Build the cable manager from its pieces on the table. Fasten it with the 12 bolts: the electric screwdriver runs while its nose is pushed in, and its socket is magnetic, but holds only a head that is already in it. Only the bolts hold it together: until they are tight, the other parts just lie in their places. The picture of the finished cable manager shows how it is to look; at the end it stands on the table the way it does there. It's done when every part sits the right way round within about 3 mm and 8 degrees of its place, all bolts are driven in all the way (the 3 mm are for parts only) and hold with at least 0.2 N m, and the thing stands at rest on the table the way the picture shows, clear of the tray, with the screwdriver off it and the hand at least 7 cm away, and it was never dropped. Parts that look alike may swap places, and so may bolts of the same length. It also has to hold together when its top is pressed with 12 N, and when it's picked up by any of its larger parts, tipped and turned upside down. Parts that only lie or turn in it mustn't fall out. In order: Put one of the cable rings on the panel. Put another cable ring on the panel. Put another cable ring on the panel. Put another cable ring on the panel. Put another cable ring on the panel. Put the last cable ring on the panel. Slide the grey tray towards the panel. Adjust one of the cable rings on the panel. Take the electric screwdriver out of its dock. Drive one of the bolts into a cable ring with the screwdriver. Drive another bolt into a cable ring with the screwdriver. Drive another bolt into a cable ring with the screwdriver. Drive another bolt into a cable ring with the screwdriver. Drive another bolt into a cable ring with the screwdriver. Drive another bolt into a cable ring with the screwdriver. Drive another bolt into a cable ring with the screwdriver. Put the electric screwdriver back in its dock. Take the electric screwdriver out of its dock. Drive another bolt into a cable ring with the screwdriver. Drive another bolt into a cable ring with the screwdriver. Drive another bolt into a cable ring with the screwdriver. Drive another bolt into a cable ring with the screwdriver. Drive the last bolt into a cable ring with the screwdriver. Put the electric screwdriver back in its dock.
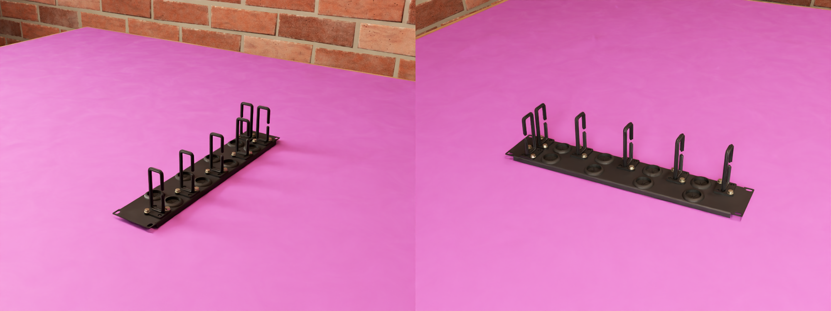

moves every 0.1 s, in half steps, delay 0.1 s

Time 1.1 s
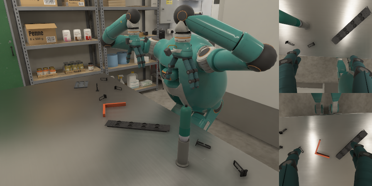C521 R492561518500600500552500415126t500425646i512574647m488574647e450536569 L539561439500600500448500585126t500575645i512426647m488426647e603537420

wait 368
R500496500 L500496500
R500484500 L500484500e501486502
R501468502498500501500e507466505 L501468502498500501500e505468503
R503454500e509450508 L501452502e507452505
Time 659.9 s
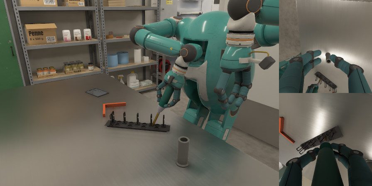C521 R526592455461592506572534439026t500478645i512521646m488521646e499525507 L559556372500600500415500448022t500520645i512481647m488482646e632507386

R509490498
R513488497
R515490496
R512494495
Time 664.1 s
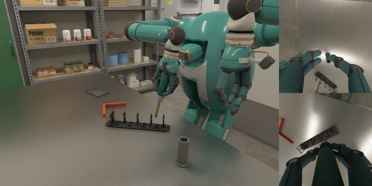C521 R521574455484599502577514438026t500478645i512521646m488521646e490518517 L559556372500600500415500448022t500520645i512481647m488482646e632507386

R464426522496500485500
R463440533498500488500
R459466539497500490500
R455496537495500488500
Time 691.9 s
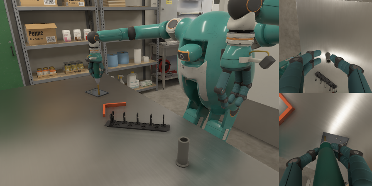C521 R431590563500600505410498543026t500478645i512521646m488521646e487530609 L559556372500600500415500448022t500520645i512481647m488482646e632507386

hold
hold
hold
hold
hold
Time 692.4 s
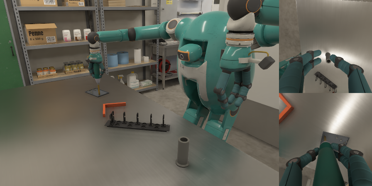C521 R431590563500600506410498543026t500478645i512521646m488521646e487532609 L559556372500600500415500448022t500520645i512481647m488482646e632507386

hold
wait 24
Rt500526489i500477490
hold
hold
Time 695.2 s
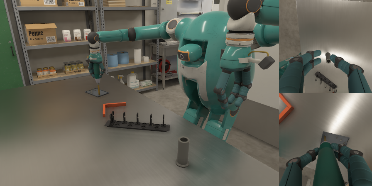C521 R431590563500600506410498543026t500478645i512521646m488521646e487532609 L559556372500600500415500448022t500520645i512481647m488482646e632507386

hold
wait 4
R502498499
R505498496
R508498494
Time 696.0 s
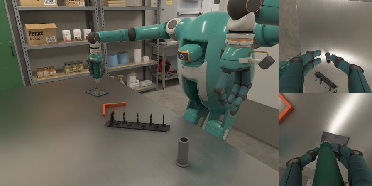C521 R431590563500600506410498543026t500478645i512521646m488521646e487532609 L559556372500600500415500448022t500520645i512481647m488482646e632507386

R511498494500498500500
R509498495500494500500
R506496495500490500500
R505496496500482500500i500477491
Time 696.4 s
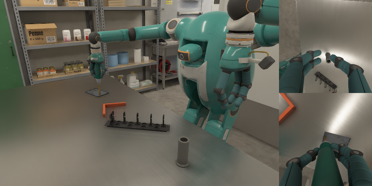C521 R433590561500600506409497540026t500478645i512521646m488521646e487532610 L559556372500600500415500448022t500520645i512481647m488482646e632507386

R502496499499478498500
R500492503499478498500
R500484503498482501500
R497476503500490503500
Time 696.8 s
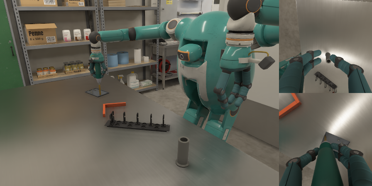C521 R433589561499600505403498526026t500477645i512521646m488521646e487532610 L559556372500600500415500448022t500520645i512481647m488482646e632507386

R488472505498496507500
R473472504494498515500
R452476501492498525500
R430482493488498533500t500527488
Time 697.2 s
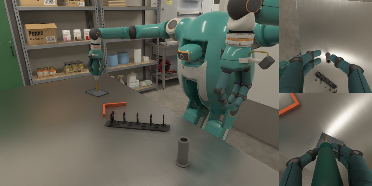C521 R429584562491600502403491523026t500477645i512521646m488521646e488529612 L559556372500600500415500448022t500520645i512481647m488482646e632507386

R416486486485496541500
R412484482483496545500
R414476480483494548500
R418468479482492551500
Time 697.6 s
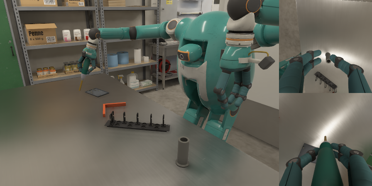C521 R410581559462592491409465523026t500477645i512521646m488521646e489530613 L559556372500600500415500448022t500520645i512481647m488482646e632507386

R423462478481488552500
R428460479480486555500e514512514
R437462480482484554500
R449464482484482552500
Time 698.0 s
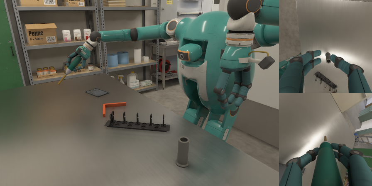C521 R391572553430566473429433522026t500477645i512521646m488521646e492534615 L559555372499600500415499448022t500520645i512481647m488482646e632507386

R463472484484480550500
R479472487487480547500i500478491
R494476489490480545500
R508484491493476542500
